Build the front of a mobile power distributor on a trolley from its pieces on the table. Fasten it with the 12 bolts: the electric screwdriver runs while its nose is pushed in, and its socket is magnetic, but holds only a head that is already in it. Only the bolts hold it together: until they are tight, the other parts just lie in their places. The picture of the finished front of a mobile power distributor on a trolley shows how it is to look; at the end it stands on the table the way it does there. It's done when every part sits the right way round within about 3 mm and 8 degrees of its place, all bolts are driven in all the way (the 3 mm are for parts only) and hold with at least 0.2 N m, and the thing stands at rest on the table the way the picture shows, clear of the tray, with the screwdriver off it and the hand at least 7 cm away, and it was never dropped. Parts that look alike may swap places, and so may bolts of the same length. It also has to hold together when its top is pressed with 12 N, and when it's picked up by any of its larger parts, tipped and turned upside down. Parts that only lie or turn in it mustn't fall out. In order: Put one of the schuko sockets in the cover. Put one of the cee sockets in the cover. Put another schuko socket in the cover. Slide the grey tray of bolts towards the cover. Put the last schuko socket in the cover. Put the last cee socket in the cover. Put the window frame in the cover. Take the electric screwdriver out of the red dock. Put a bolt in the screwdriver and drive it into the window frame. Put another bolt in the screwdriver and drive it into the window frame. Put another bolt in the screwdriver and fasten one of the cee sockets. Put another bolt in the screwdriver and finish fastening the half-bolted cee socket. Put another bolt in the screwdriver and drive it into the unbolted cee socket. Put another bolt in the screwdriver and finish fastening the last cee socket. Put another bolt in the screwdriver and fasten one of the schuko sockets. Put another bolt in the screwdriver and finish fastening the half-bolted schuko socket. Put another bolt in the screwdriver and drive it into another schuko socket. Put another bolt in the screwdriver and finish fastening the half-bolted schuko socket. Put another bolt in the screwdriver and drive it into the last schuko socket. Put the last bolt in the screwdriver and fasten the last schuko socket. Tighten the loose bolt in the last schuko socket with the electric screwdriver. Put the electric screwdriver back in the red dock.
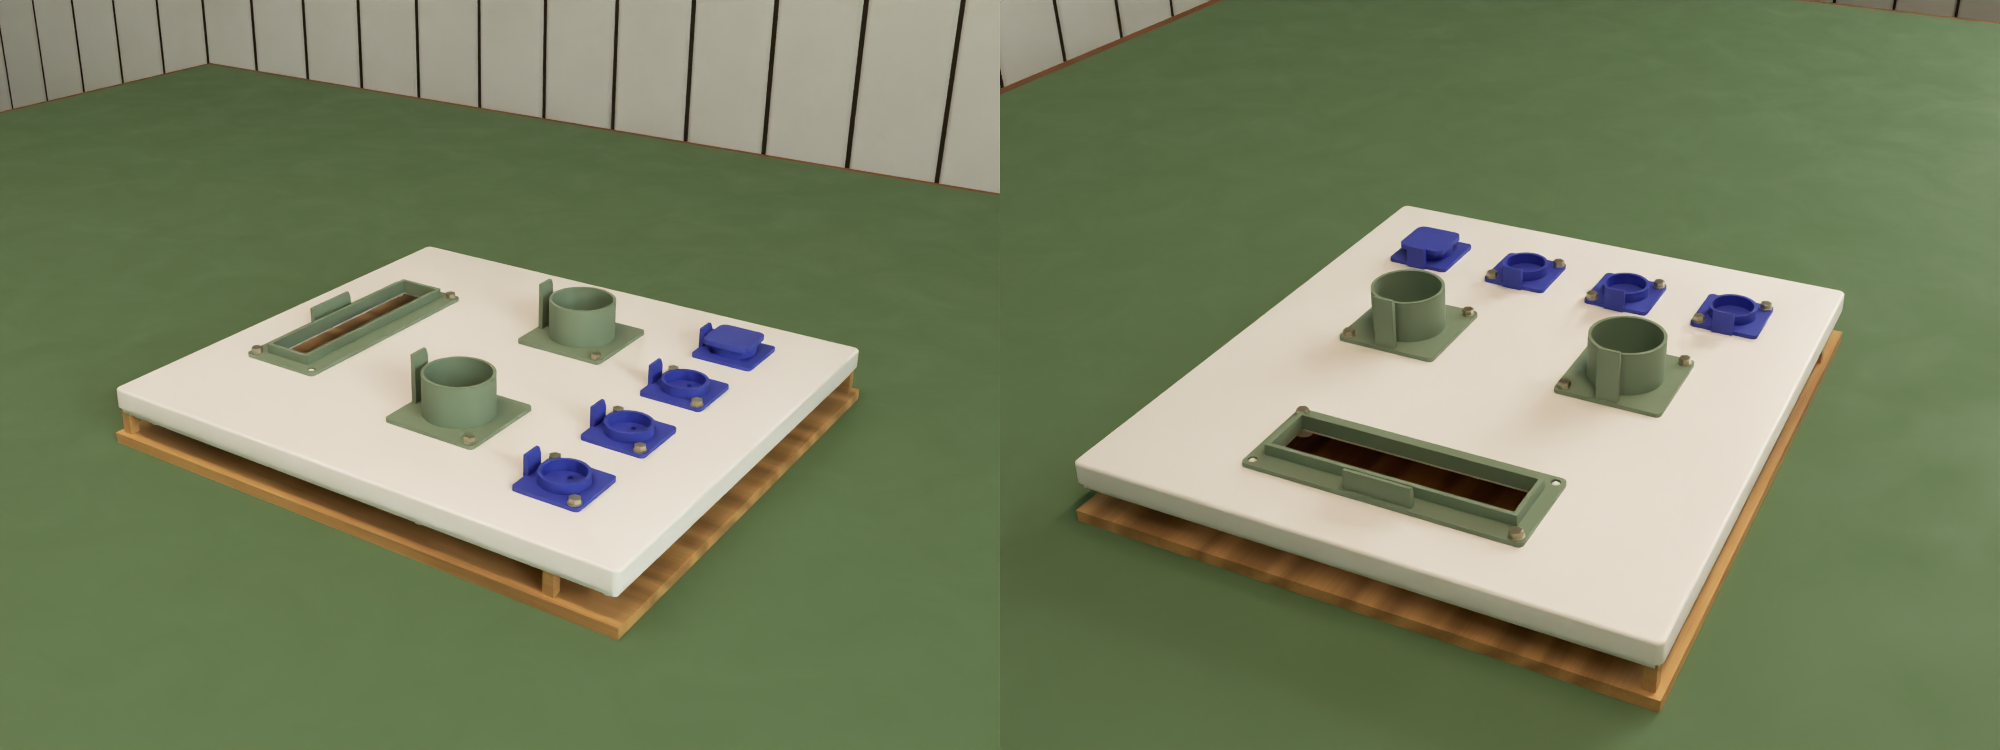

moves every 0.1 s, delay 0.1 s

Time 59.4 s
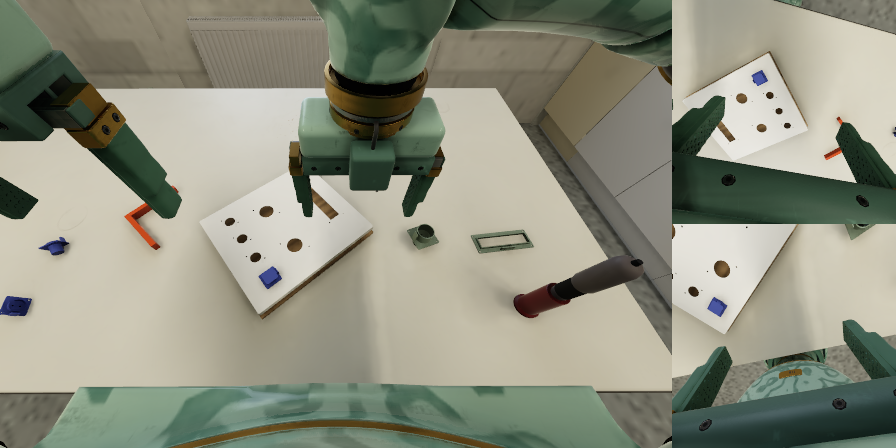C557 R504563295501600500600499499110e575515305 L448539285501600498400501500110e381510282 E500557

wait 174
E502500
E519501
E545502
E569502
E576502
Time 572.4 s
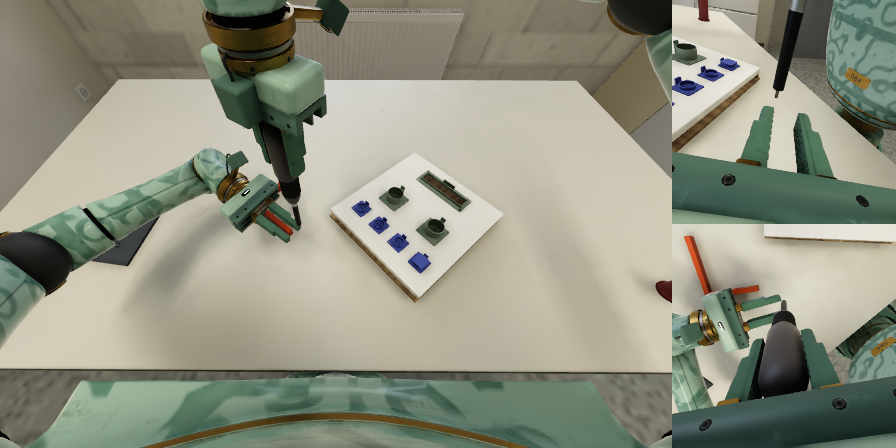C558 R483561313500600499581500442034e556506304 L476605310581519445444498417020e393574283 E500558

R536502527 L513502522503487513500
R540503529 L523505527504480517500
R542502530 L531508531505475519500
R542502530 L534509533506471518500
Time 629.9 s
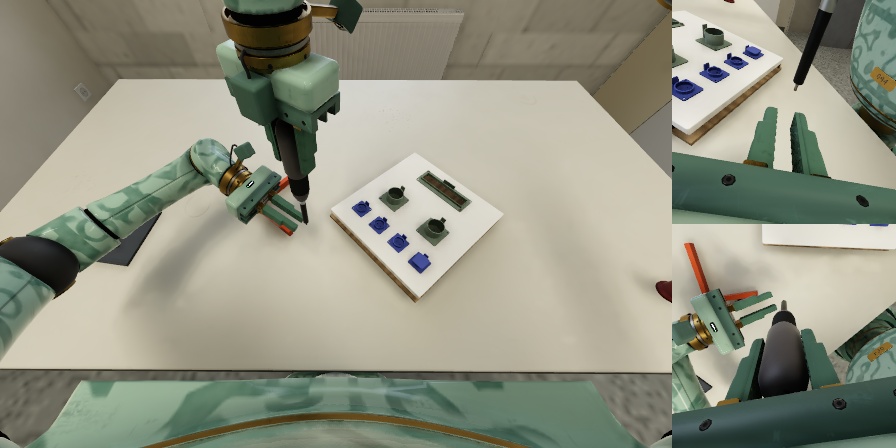C558 R487561315500600500581500442034e562504303 L481607318585535460460494409015e395575282 E500558

R546502523e539503496 L534511533506469516500
R547503525 L531516531505470512500e508511504
R546497525e535498490 L526514527506475508500
R547502523 L519520517504482505500
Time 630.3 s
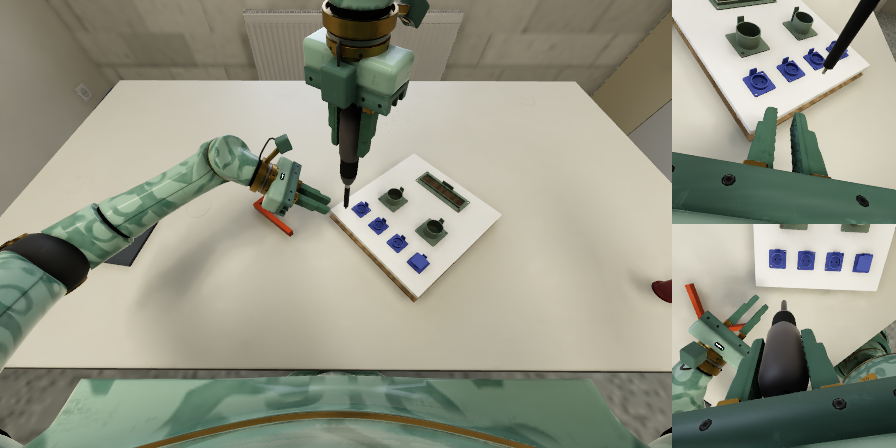C558 R507562326500600500581500442034e579506302 L494612331584555499502496400015e398579285 E500558

R546501525 L512516512503488502500
R545506523 L505515504502493501500
R542512522 L502513500
R537518520 L500509499
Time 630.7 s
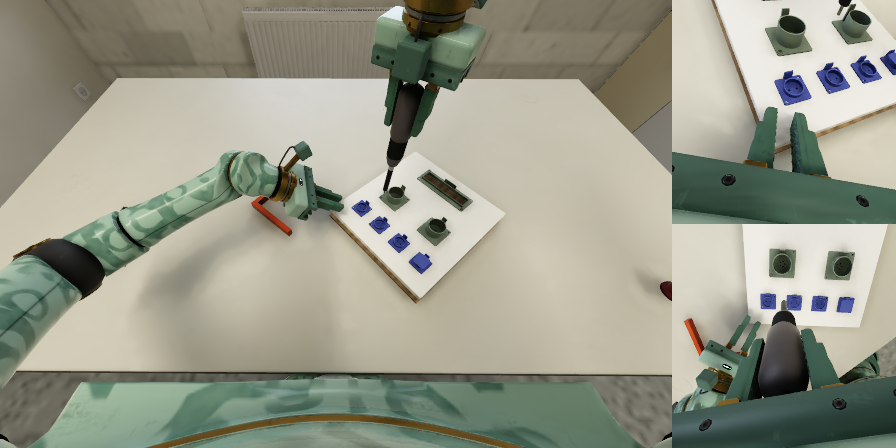C558 R527563335500600500581500442034e591506297 L499617335581557514517500401015e401581283 E500558

R531522518 L500506499
R523522512
R515522507 L499503499
R508519504
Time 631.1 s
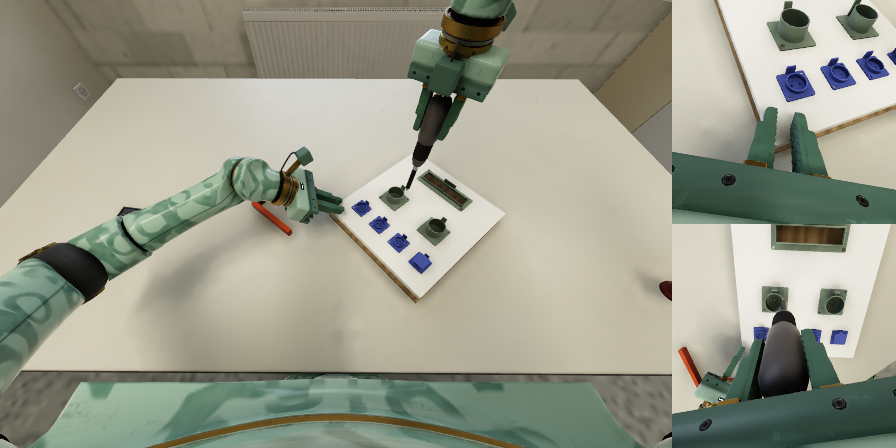C558 R539573342500600500581500442034e596512296 L499619335581557514517501401015e401582283 E500558

R502514501
R500507500
hold
R500499499 L500503499
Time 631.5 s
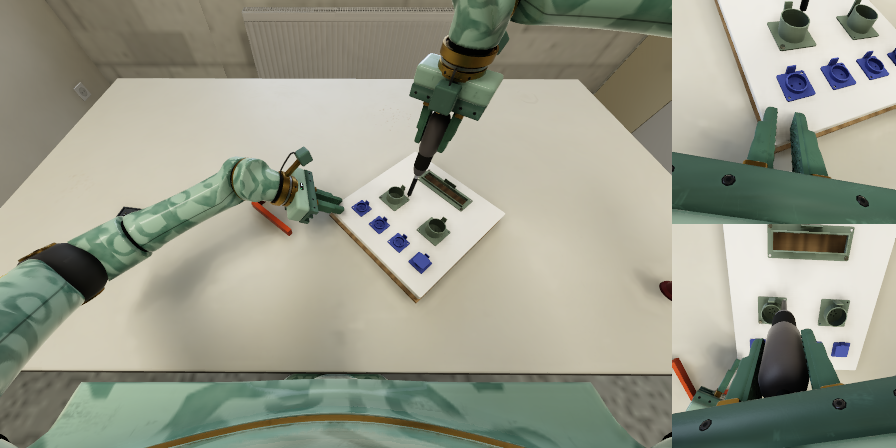C558 R540579343500600500581500442034e597514296 L499619335581557514517501401015e401582282 E500558

hold
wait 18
R500500500
R500502500
R500503500
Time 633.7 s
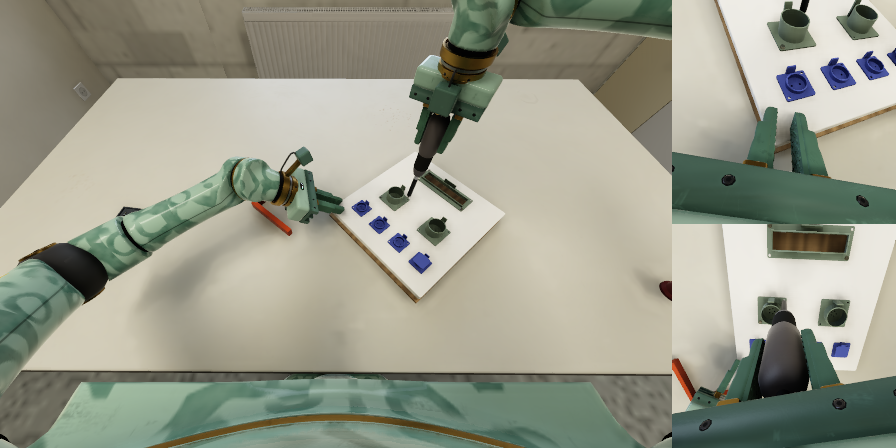C558 R540580343500600500581500442034e597515296 L499619335581557514517501401015e401582283 E500558

R500502500
R500501500
R500501500
hold
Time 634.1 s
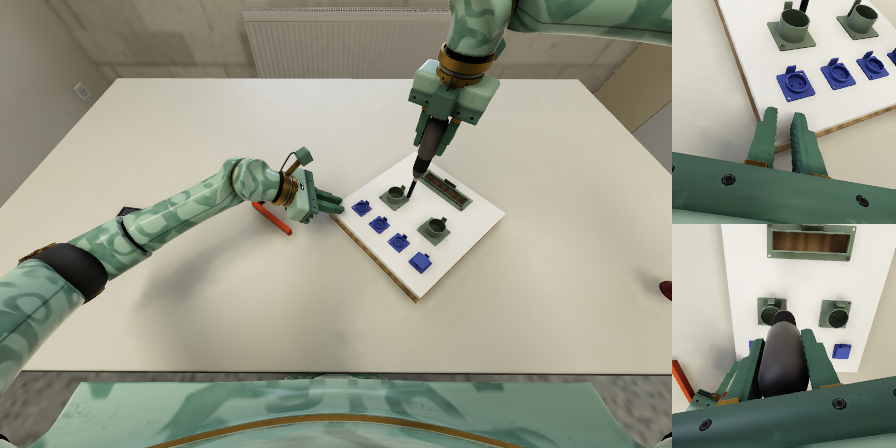C558 R540581343500600500581500442034e597515297 L499619335581557514517501401015e401582283 E500558

R500501500
hold
R500502499
hold
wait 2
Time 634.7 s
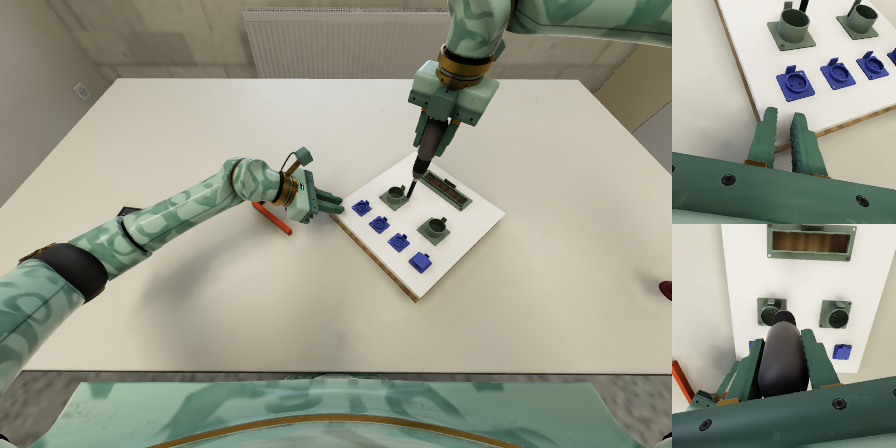C558 R540581343500600500581500442034e597515297 L499619335581557514517501401015e401582283 E500558

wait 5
R500500500
R500499499
R500498499
R500497500
hold
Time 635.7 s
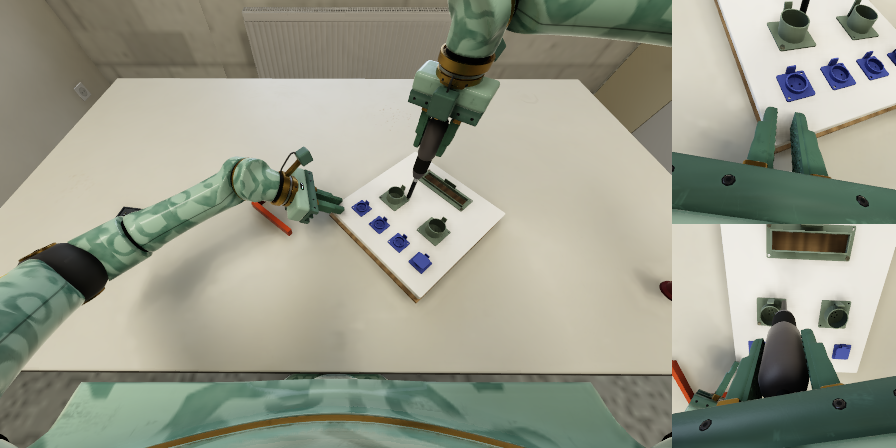C558 R540580342500600500581500442034e597515296 L499619335581557514517500401015e401582283 E500558

hold
hold
R500498499
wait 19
R500499500
R500500501
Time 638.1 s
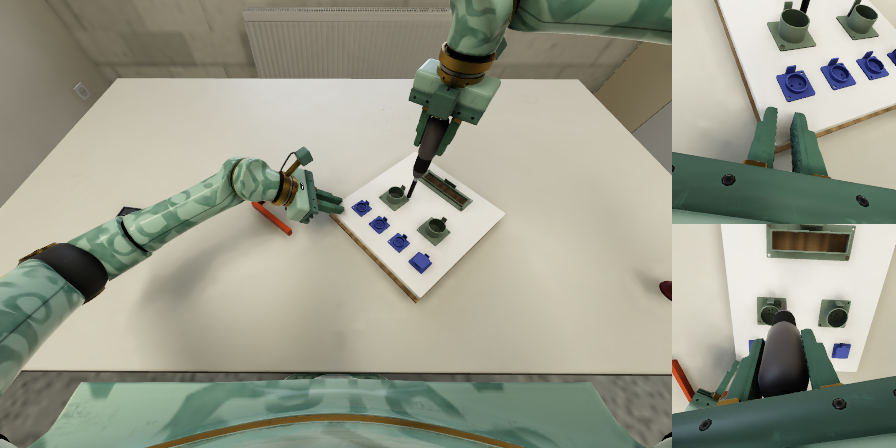C558 R540580342500600500581500442034e597515296 L499619335581557514517501401015e401582283 E500558

hold
R500500500
R500500500
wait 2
R500500499
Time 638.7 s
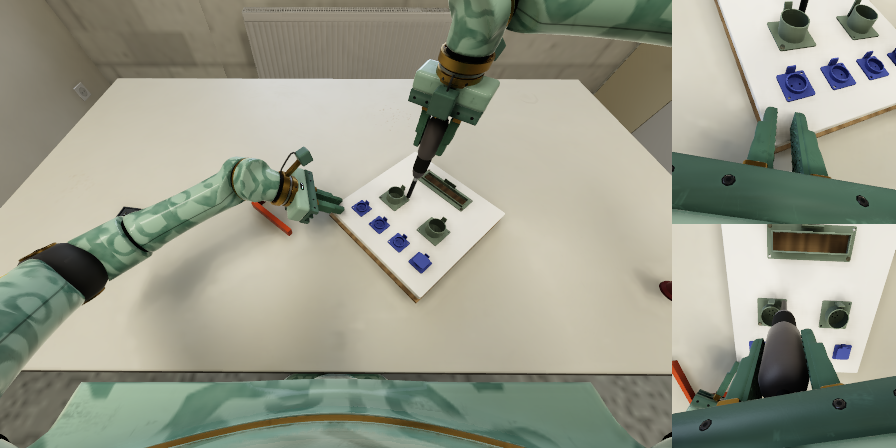C558 R540581343500600500581500442034e597515297 L499619335581557514517501401015e401582283 E500558

hold
hold
R501501500
hold
R500501501
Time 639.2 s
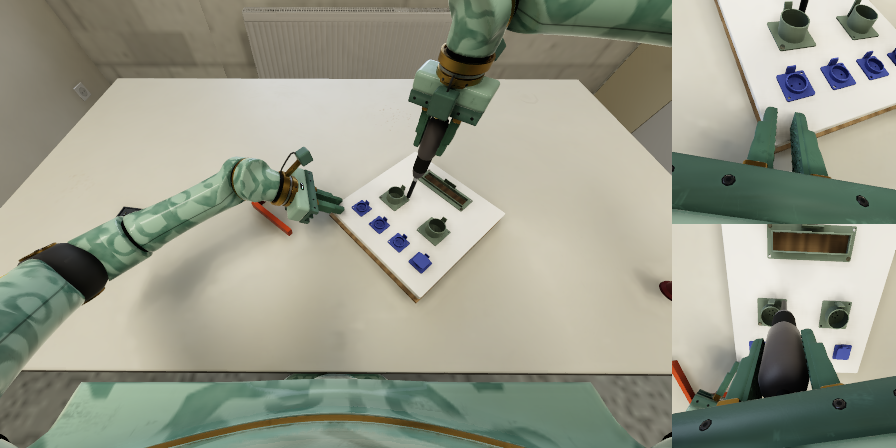C558 R541581343500600500581500442034e597515297 L499619335581557514517501401015e401582283 E500558

R499501501499500499500
hold
R500502499
hold
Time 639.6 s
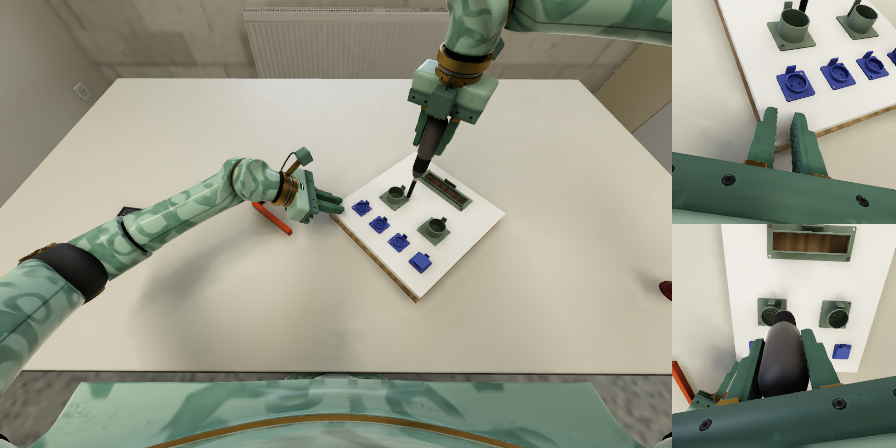C558 R540581343501600499581499442034e596515297 L499619335581557514517501401015e401582283 E500558

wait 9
R500501499
R500499499
R501498499
hold
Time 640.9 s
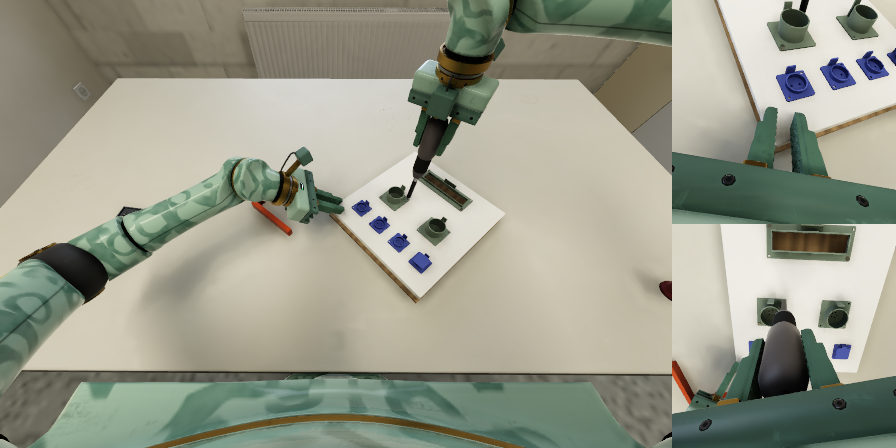C558 R541581343501600499581499442034e597515297 L499619335581557514517500401015e401582282 E500558

R500497499
hold
hold
hold
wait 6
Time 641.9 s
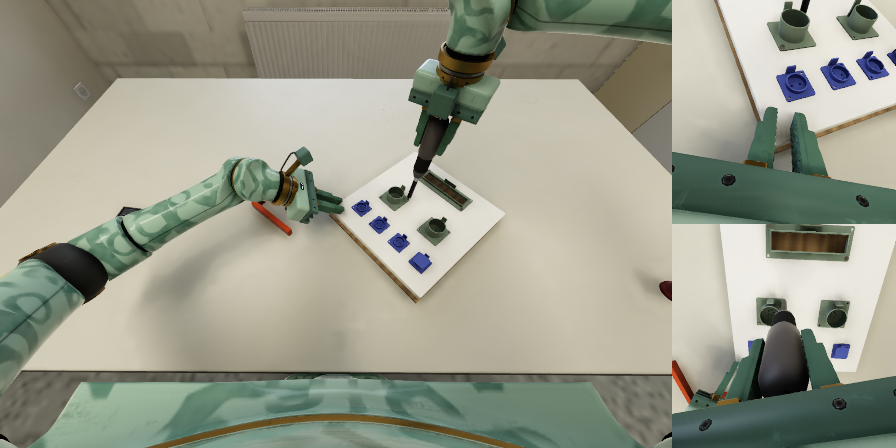C558 R541580343501600499581499442034e597515297 L499619335581557514517501401015e401582283 E500558

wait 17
R500499500501501500500
R500500501
R500501500
R499500500
hold
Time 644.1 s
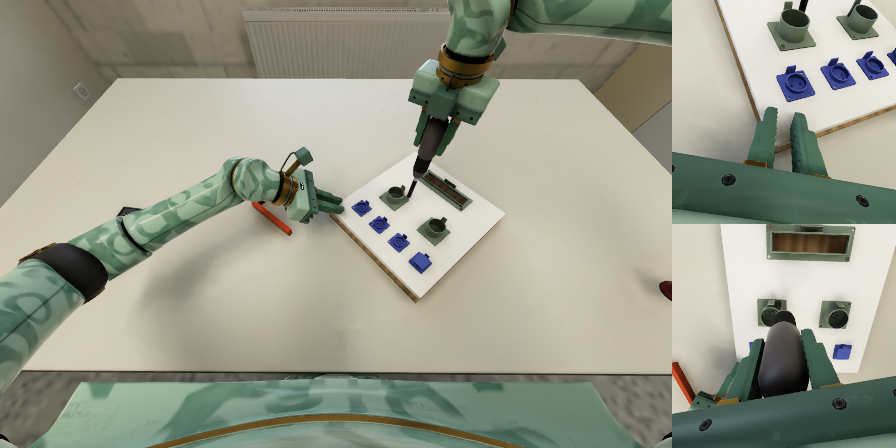C558 R541581343501600500581499441034e597515297 L499619335581557514517501401015e401582283 E500558

R500500499
hold
R501500499
hold
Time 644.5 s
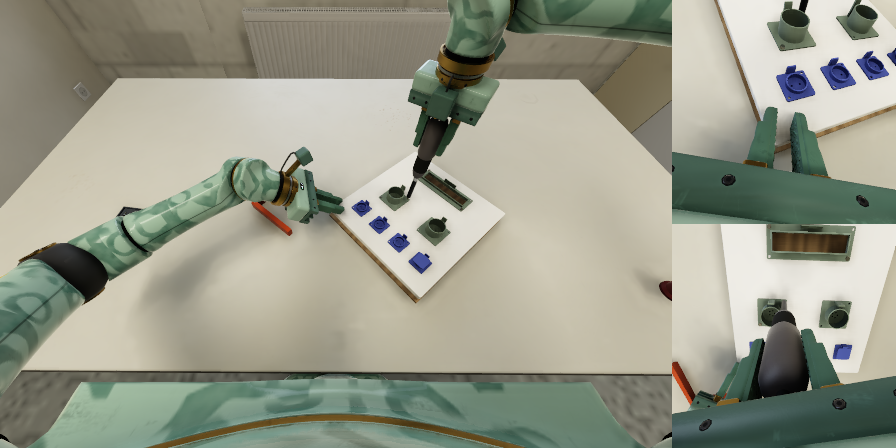C558 R540581343501600500581500441034e597515297 L499619335581557514517501401015e401582283 E500558

R501500500
R501501501
R500501501
R499501500500500500500
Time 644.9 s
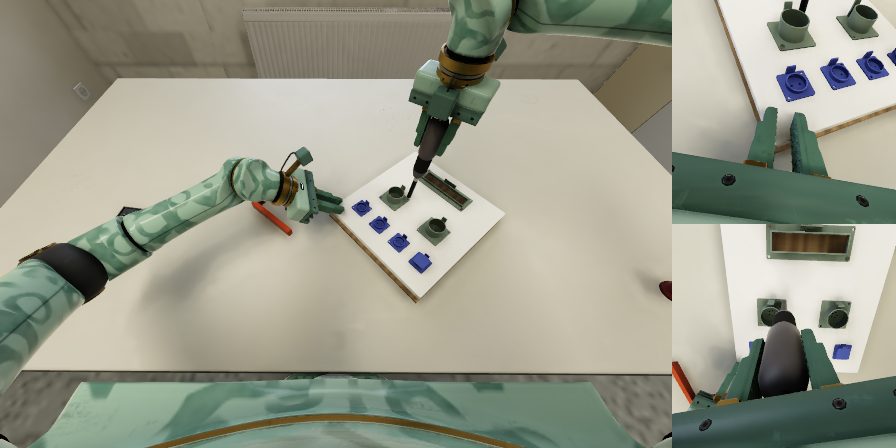C558 R541581343500600500581499441034e597515297 L499619335581557514517501401015e401582283 E500558

hold
R499501499
hold
R500498499
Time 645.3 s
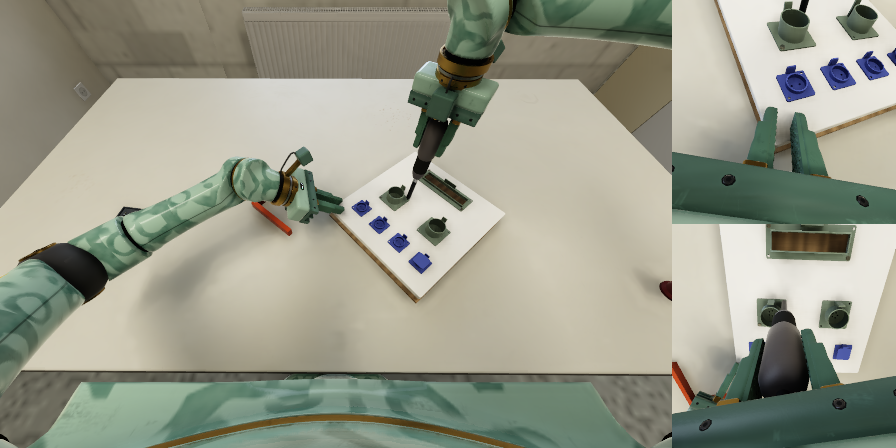C558 R540581343500600499581499441034e597516297 L499619335581557514517500401015e401582282 E500558

R501498500
hold
R500499501
hold
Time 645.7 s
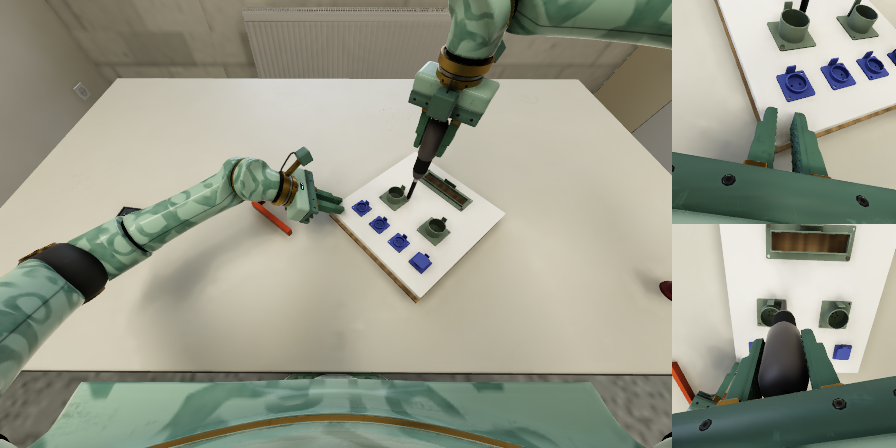C558 R541581343500600499581500441034e597516297 L499619335581557514517501401015e401582283 E500558

R499499500
R498499500
R498499499
hold
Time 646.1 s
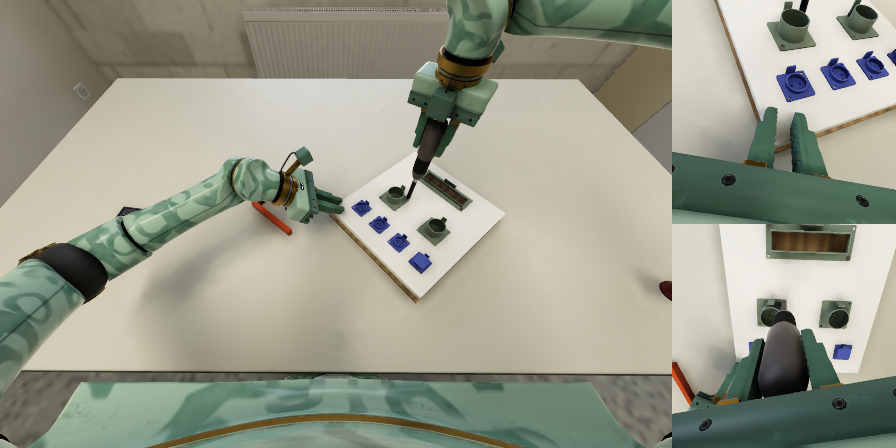C558 R540582343501600499581499441034e596516297 L499619335581557514517501401015e401582283 E500558

R501499499
hold
hold
hold
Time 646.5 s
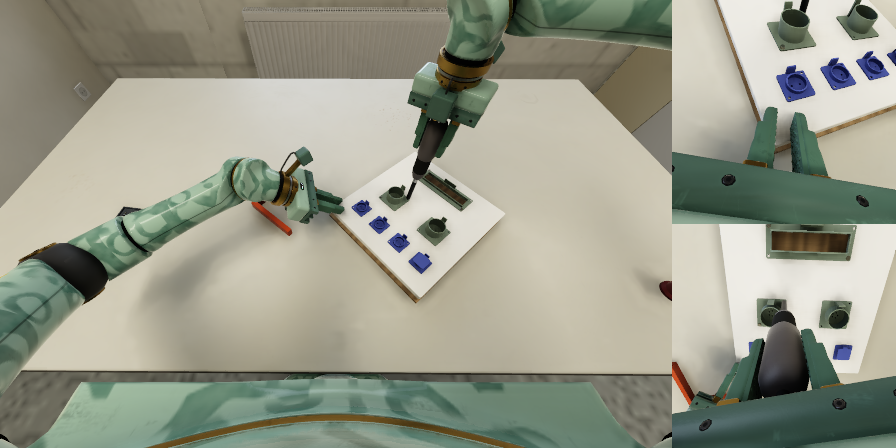C558 R540582343500600500581500441034e597516297 L499619335581557514517501401015e401582283 E500558

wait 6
R500500500
R500502501500499500500
R500503501
R500504501
R499505501
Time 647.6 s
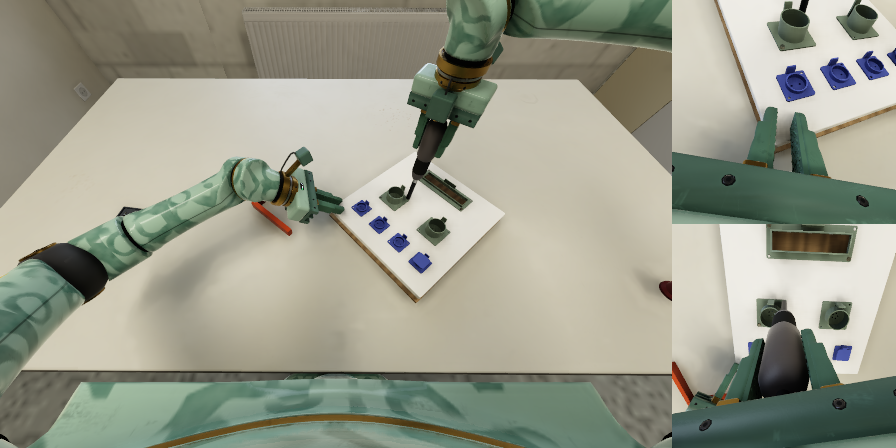C558 R541582343500600499582499442034e597516297 L499619335581557514517501401015e401582283 E500558

R499505500
R499504499
R500503499
R501503499
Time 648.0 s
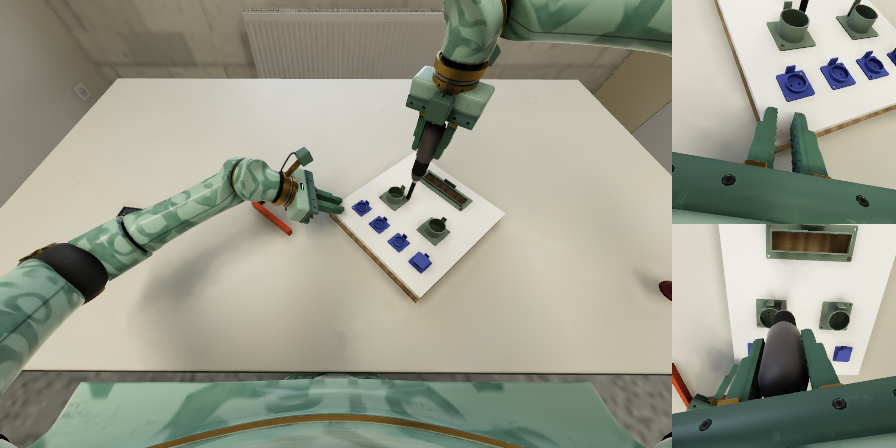C558 R540583343501600499582499442034e597516297 L499619335581557514517501401015e401582283 E500558

R502504500
R502504501
R501503501
R500503501
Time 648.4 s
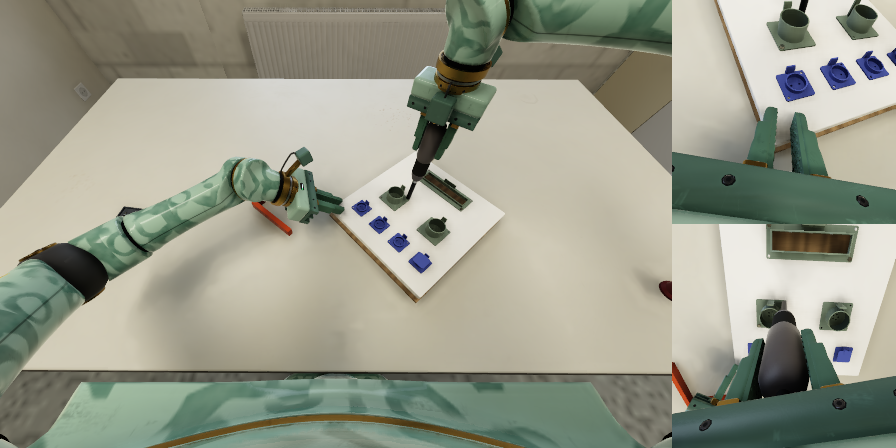C558 R541583343500600500582500442034e597517297 L499619335581557514517501401015e401582283 E500558

R499503501
R499503500
R499503499
R500503499
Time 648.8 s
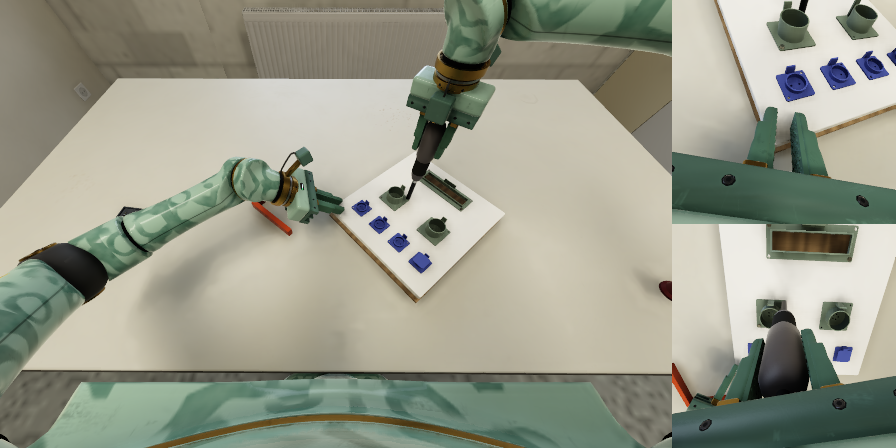C558 R540583343501600499582499442034e597516297 L499619335581557514517501401015e401582283 E500558

hold
R501503500
R500502500
R500500500
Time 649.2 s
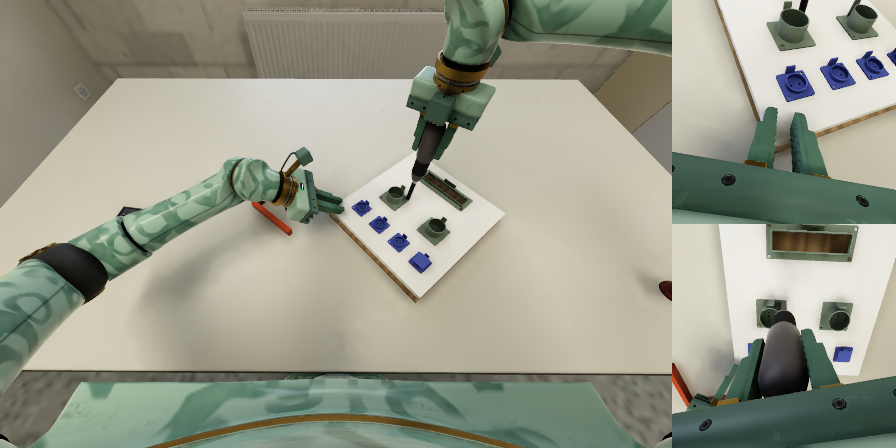C558 R541583343501600500582499442034e597516297 L499619335581557514517501401015e401582283 E500558

R500499500
hold
R500500500
hold
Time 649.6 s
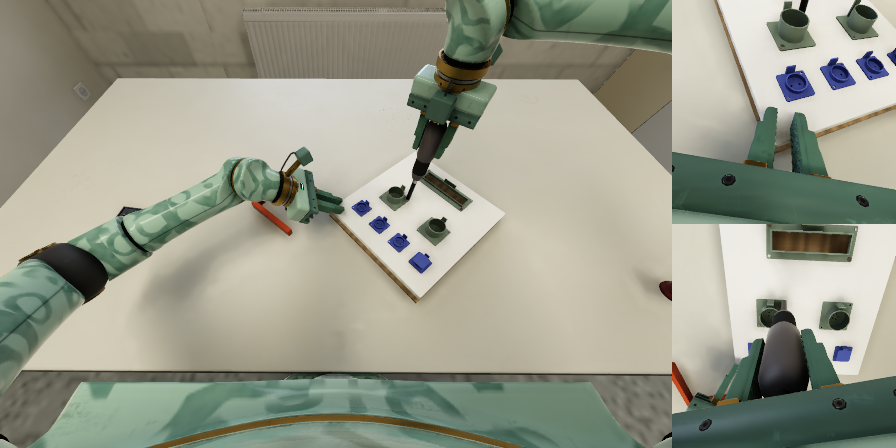C558 R541582343501600499582499442034e597516297 L499619335581557514517501401015e401582283 E500558

hold
hold
hold
hold
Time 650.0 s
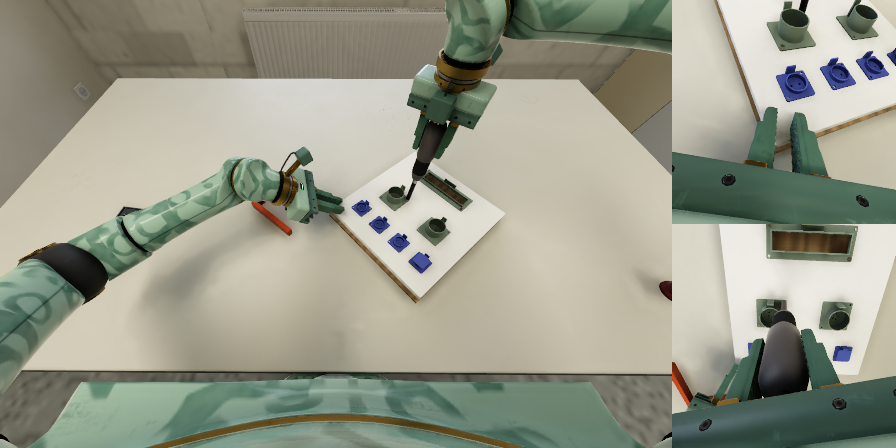C558 R541582343501600500582499442034e597516297 L499619335581557514517501401015e401582283 E500558

R500501500
R500502500 L499504500
R500503500 L500505500
R500504500 L500506499
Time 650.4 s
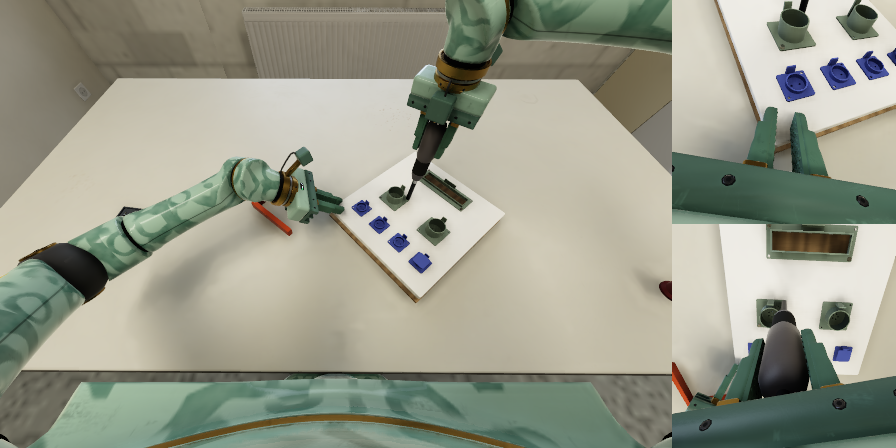C558 R541583343501600500582499442034e597516297 L499619335581557515517501401015e401582283 E500558

R500504500
L499507499
R500504500
hold
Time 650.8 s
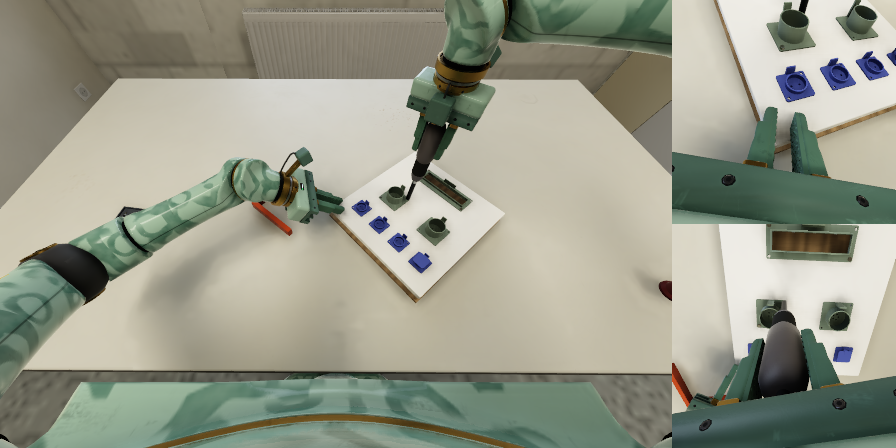C558 R541583343501600500582499442034e597517297 L499619335582556515517501401015e401582283 E500558

R500504500
hold
R500504501 L499506500
R500504501
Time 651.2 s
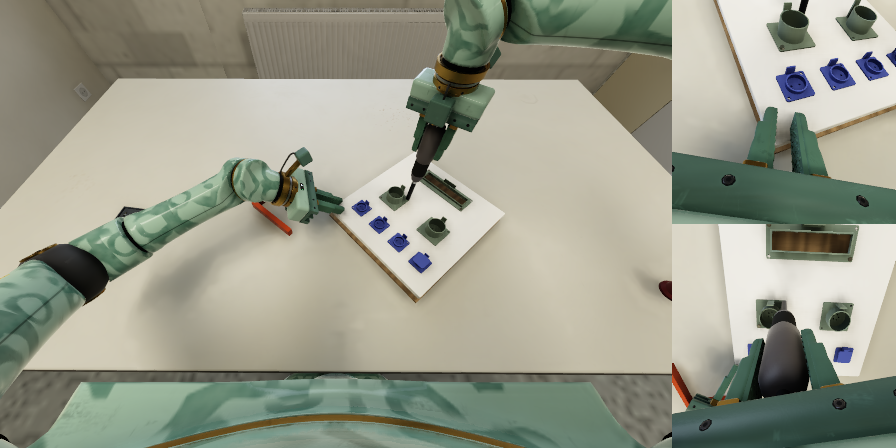C558 R540584343501600500582499442034e597517297 L499619335582556515517501401015e401582283 E500558

R500504500
R500504500 L499507499
R500504500
hold
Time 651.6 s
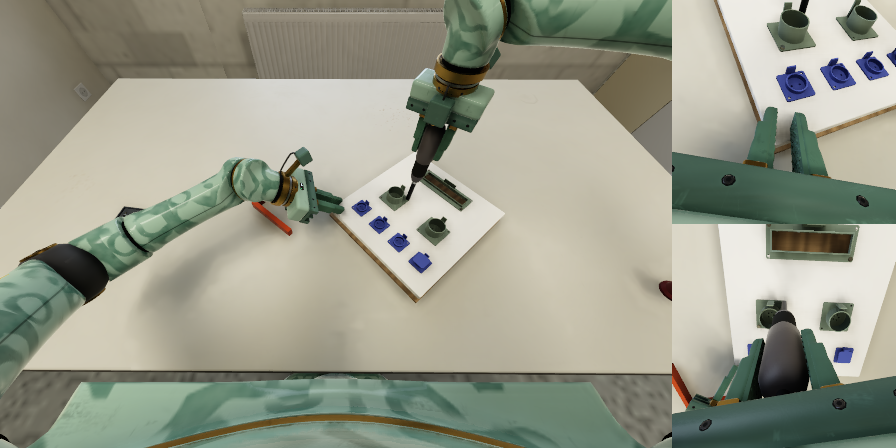C558 R540584343501600500581499442034e597517297 L499619335582556515517501401015e401582283 E500558

R500505500
hold
L500506500
hold
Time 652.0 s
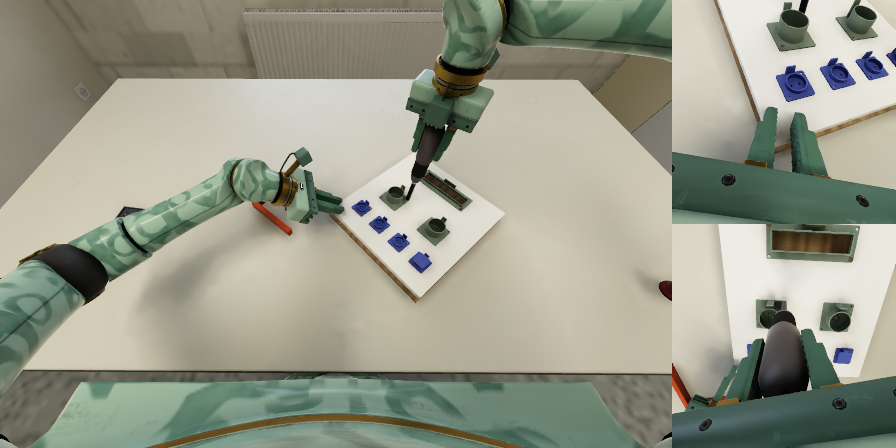C558 R540584343501600500582499443034e597517297 L499619335582556515517501401015e401582283 E500558

hold
hold
hold
Le498495503
hold
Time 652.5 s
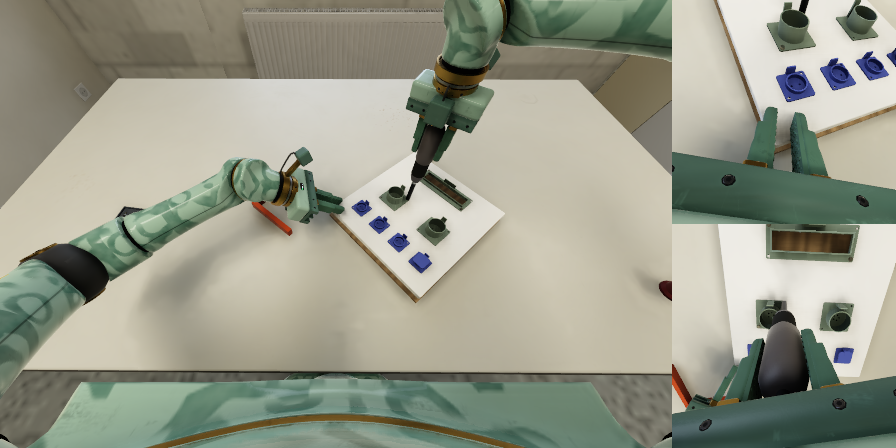C558 R540584343501600500582499442034e597517297 L499619335582556515517501401015e401581283 E500558

hold
hold
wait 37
R500503501
R500501501
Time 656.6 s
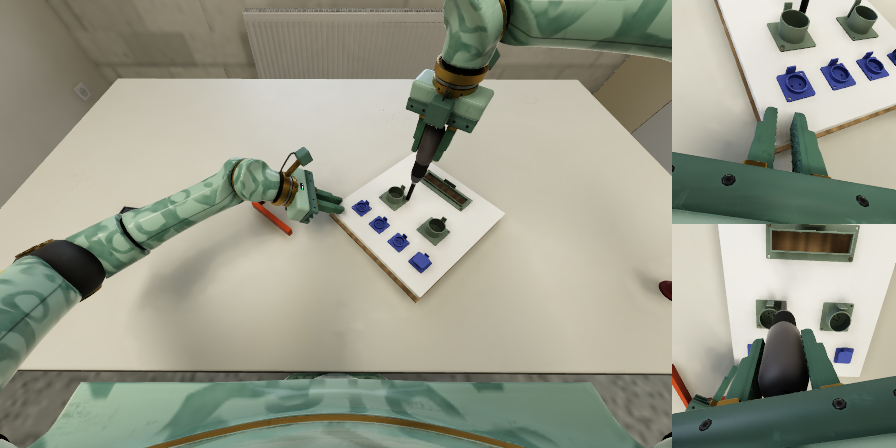C558 R540584343501600500582499442034e597517297 L499619335581556515517501401015e401581284 E500558

R500499500
R500496500
R500494500 L499506499
R500491500 L498504498
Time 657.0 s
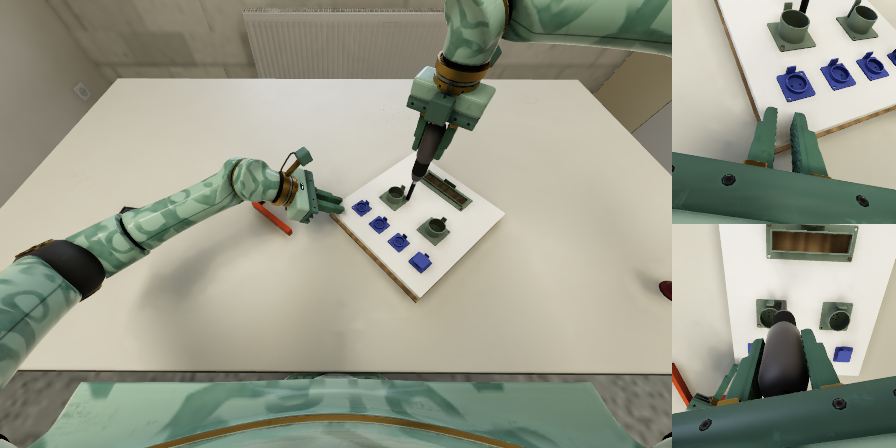C558 R540583343501600500582499442034e597516297 L499619335581556514517501401015e401580283 E500558

R500488500 L495501498
R500490500 L491495497499500502500
R500493500 L486487497498499502496
R500495499 L479479497496497502500
